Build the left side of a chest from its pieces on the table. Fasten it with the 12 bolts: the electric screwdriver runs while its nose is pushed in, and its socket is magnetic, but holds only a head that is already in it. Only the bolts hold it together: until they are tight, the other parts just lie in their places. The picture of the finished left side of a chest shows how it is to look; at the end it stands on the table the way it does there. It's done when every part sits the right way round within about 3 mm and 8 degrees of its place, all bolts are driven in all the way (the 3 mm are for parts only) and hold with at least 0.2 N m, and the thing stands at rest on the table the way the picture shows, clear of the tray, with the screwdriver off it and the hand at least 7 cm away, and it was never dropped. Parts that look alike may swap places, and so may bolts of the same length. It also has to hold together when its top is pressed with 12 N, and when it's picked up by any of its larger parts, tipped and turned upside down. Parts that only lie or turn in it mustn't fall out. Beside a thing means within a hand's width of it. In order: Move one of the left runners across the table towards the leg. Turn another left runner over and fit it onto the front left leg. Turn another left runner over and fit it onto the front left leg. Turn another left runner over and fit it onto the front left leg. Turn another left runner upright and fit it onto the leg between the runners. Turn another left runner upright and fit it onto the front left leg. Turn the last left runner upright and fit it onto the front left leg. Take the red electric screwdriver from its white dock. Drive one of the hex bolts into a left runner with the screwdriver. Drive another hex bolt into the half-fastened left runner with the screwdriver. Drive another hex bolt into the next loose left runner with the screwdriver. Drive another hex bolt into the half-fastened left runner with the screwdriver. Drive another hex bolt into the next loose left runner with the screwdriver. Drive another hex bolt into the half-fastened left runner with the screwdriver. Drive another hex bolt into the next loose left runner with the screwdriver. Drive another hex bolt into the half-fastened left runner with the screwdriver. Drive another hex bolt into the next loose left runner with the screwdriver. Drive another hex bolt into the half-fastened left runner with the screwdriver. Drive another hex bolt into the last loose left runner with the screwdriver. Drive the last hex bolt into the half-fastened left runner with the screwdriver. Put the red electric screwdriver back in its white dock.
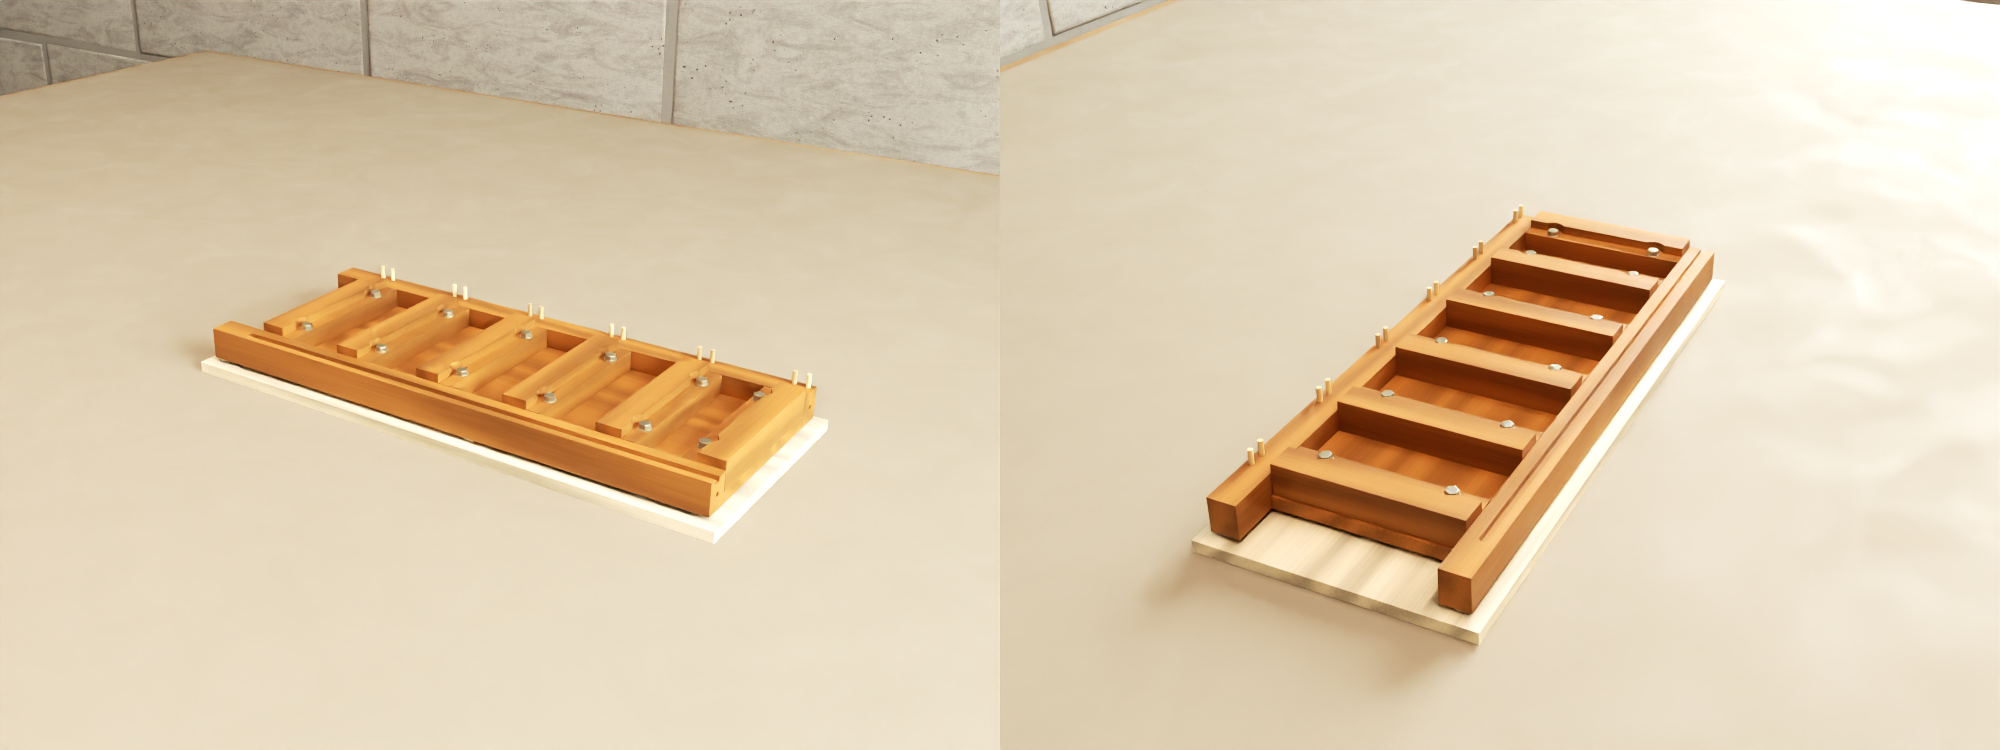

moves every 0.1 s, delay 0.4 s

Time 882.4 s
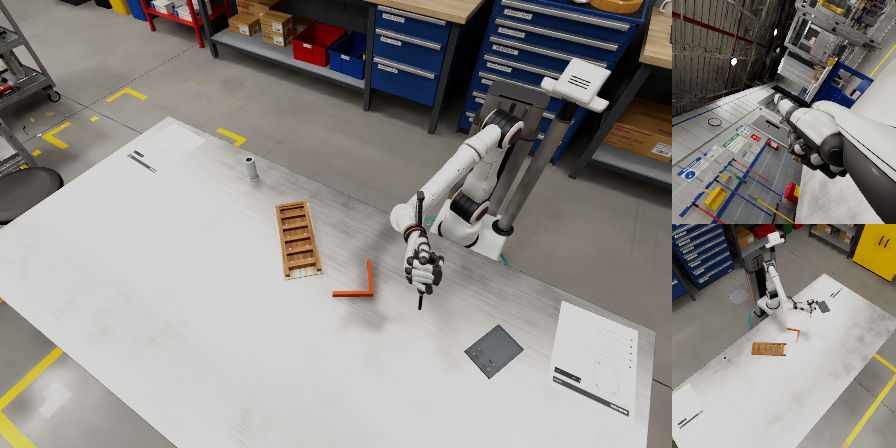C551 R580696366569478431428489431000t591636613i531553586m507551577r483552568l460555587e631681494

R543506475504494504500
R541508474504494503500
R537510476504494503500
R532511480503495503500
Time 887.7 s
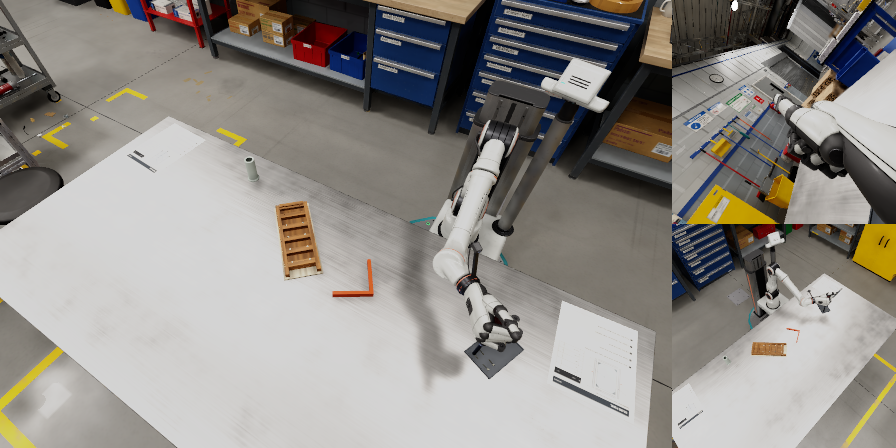C551 R624714338585492448448492415000t591636613i531553586m507551577r483552568l460555587e625682482

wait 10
R501500501
R502500500
R504500498
R506500497500501500500
R507499497
R508499498500501500500
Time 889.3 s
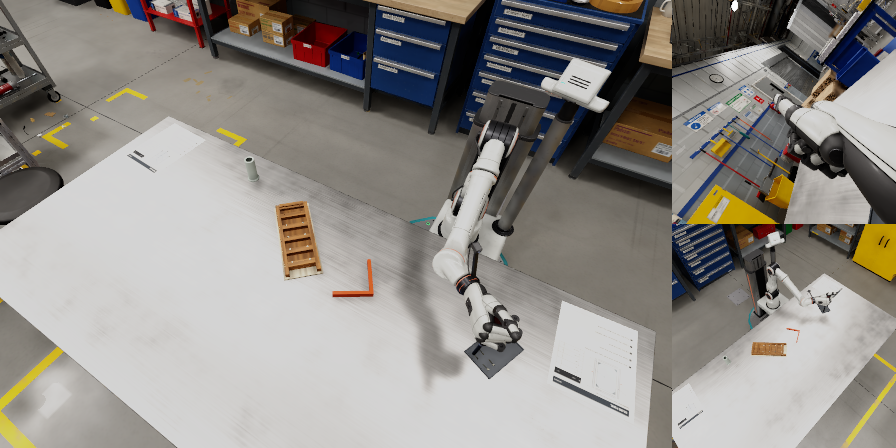C551 R624714338585492448448492415000t591636613i531553586m507551577r483552568l460555587e625682482

R507499497
R506499498
R504498498
R502498500500501500500
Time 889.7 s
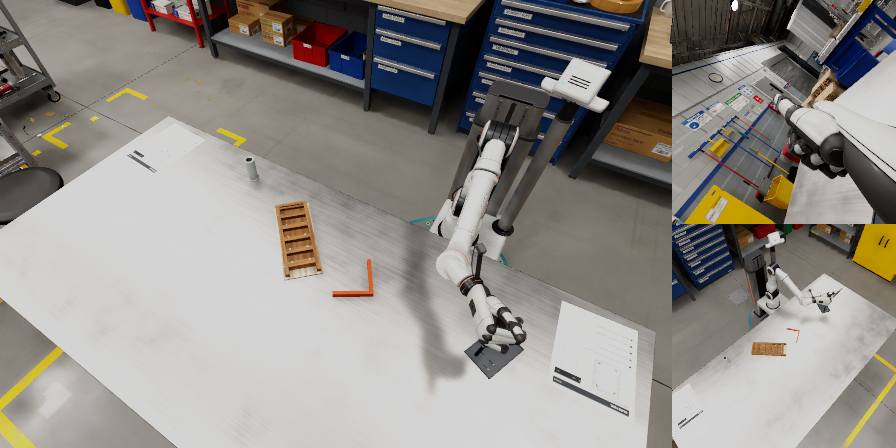C551 R627715336585493448447492415000t591636613i531553586m507551577r483552568l460555587e626682482

hold
R500498502
R500497501
R500495501
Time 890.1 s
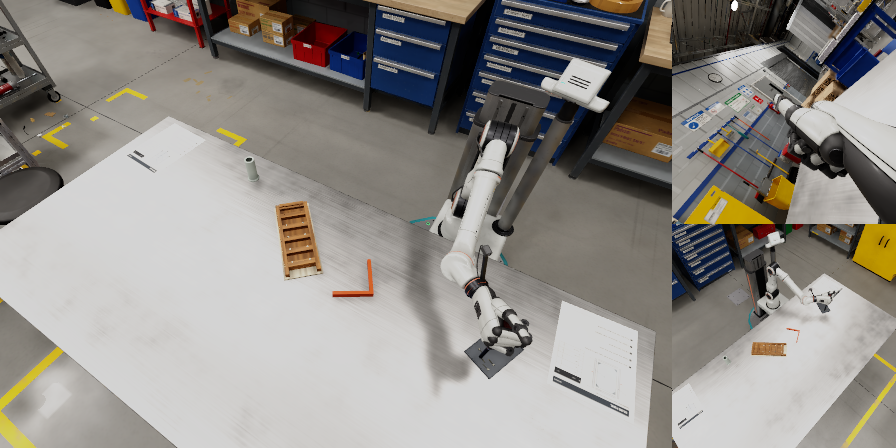C551 R629714335585493447447492416000t591636613i531553586m507551577r483552568l460555587e626682482

R500493501
R500492502
R500491502
R500490501
